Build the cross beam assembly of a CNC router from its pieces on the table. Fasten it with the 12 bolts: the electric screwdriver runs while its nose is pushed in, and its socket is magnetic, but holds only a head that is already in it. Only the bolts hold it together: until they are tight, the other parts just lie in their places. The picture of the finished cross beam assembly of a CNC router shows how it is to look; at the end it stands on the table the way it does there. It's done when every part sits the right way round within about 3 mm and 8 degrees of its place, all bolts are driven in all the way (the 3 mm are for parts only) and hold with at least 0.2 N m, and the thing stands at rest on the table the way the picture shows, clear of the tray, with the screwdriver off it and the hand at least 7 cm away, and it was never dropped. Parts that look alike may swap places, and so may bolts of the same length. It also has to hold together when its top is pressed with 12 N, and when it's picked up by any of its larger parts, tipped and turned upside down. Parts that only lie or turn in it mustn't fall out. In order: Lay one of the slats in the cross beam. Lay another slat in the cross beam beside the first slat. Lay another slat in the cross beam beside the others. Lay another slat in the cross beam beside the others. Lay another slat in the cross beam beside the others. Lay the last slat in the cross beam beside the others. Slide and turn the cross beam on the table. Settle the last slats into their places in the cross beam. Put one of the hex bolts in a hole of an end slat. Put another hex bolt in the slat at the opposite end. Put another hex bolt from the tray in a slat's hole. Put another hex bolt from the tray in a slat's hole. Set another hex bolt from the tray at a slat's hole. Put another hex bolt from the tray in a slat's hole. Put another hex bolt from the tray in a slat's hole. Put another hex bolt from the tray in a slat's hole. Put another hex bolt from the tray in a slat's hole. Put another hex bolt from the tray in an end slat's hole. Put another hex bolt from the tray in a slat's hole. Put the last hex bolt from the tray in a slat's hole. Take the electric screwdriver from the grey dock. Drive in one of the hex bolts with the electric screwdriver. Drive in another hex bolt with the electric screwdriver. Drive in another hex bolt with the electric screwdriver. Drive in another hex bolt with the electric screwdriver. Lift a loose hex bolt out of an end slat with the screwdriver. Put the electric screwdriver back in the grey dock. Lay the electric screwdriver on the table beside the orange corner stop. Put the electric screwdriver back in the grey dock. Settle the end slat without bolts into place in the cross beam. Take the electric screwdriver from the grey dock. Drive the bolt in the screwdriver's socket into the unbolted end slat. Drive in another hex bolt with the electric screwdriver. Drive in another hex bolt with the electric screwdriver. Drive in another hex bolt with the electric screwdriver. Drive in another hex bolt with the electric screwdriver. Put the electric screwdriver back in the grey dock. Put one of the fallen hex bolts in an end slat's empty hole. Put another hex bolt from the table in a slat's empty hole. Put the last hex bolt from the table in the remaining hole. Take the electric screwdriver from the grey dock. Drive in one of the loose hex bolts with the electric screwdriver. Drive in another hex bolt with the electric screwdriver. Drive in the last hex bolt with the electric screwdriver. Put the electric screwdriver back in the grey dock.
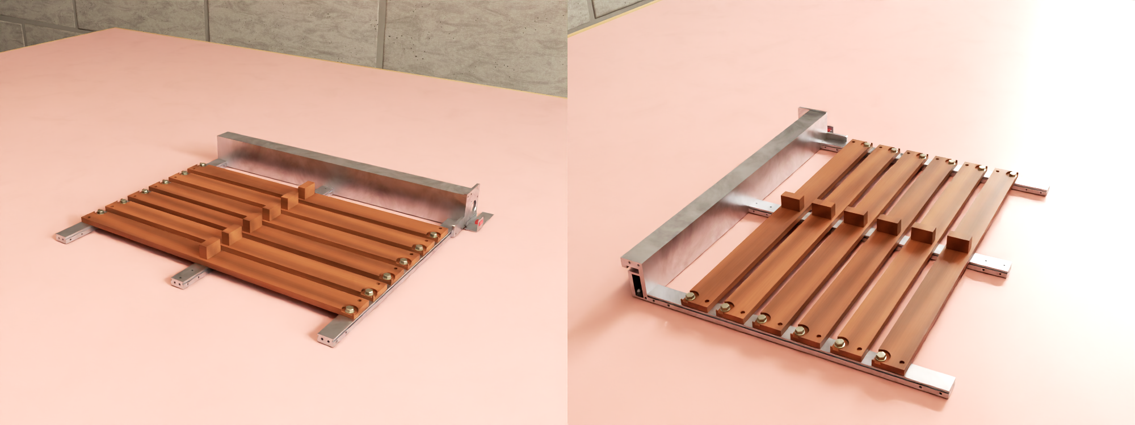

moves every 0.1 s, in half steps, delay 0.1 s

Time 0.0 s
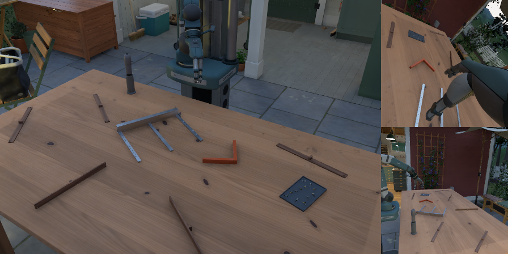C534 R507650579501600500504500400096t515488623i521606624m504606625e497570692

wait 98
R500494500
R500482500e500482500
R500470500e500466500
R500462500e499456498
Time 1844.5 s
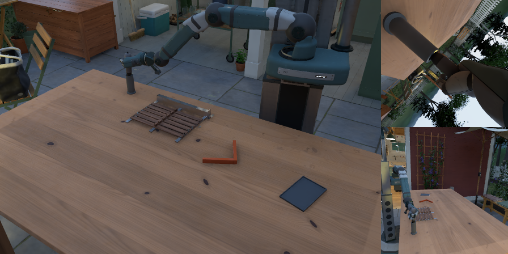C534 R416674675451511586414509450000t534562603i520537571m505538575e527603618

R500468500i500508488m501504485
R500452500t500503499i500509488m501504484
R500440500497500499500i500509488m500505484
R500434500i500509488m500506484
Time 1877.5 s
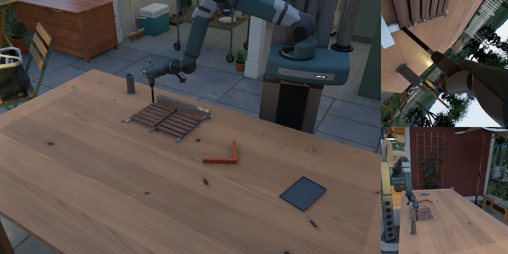C534 R445674642442516580421512440000t535562604i520536569m506535571e529577608

hold
hold
hold
hold
R500502500
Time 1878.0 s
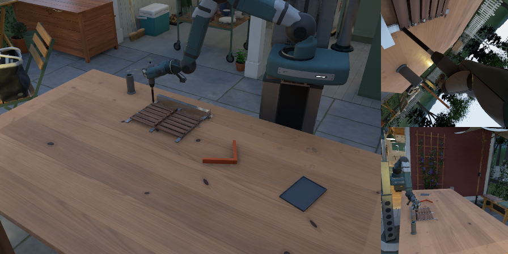C534 R445674642442516580421512440000t535562604i520536569m506535571e529576608

Rm500507483
hold
hold
hold
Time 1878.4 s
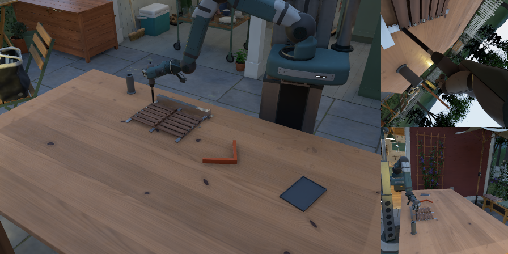C534 R445674642442516580421512440000t535562604i520536569m505535571e529576608

R500500500
R500498500
R501496502
R502496504
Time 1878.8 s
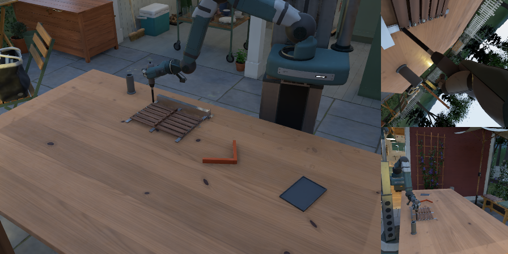C534 R445674642442516580421513440000t535562604i520536569m505535571e529576608

hold
hold
R500500500
R500502500
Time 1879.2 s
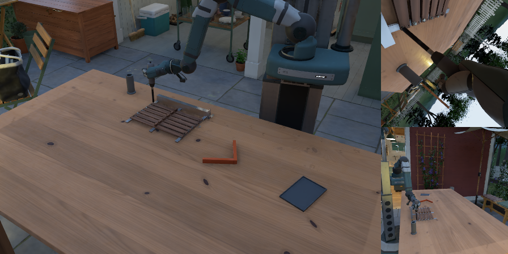C534 R445674642442516580421512440000t535562604i520536569m505535571e529576608

Ri500510489
hold
R500502500
hold
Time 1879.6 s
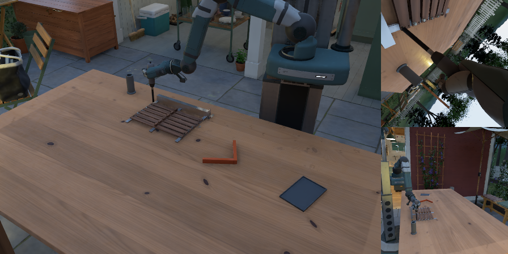C534 R445674642442516580421512440000t535562604i520536569m505535571e529576608

hold
hold
hold
hold
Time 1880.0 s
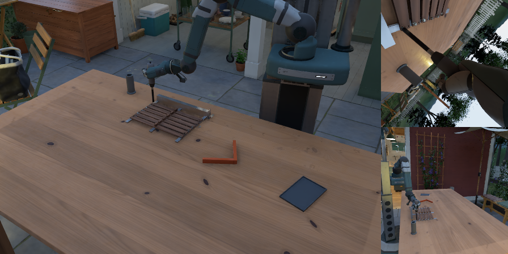C534 R445674642442516580421512440000t535562604i520536569m505535571e529576608

hold
hold
hold
hold
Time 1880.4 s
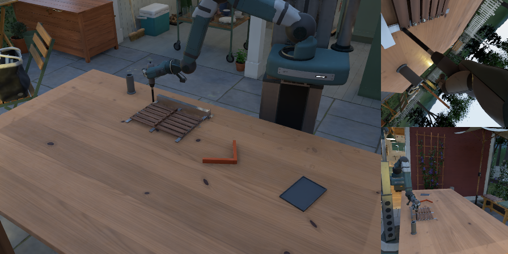C534 R445674642442516580421512440000t535562604i520536569m505535571e529576608

R500498500
hold
R500496496
Rm501507483
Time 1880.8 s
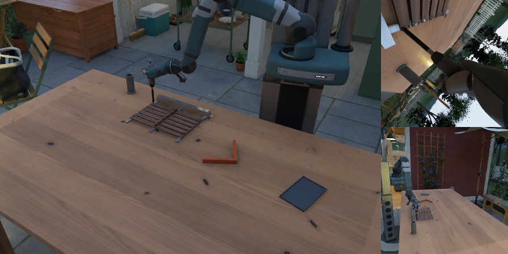C534 R445674642442516580421512440000t535562604i520536569m505535571e529576608

hold
R499500498
R499502498
hold
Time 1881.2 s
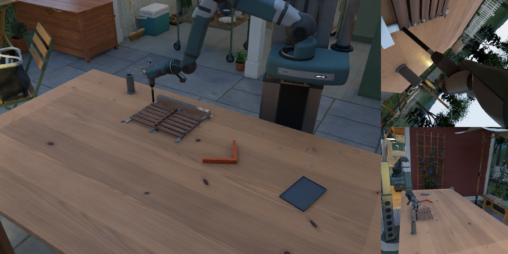C534 R445674642442516580421513440000t535562604i520536569m506535571e529576608

R500502500
hold
hold
R502502499i500510490
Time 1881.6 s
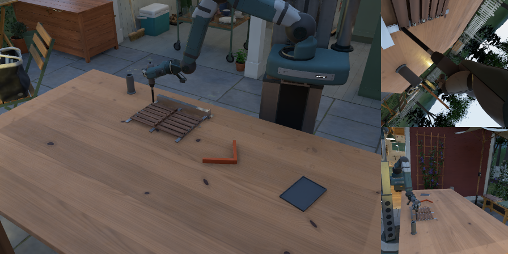C534 R445674642442516580421513440000t535562604i520536569m506535571e529576608

hold
hold
hold
hold
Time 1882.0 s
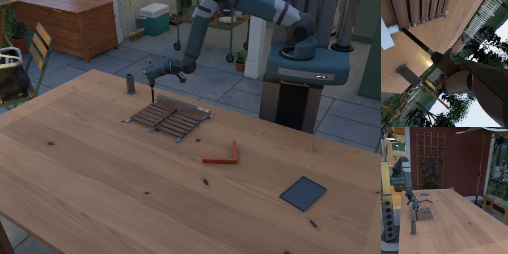C534 R445674642442516580421513440000t535562604i520536569m506535571e529576608

hold
hold
hold
R501498502
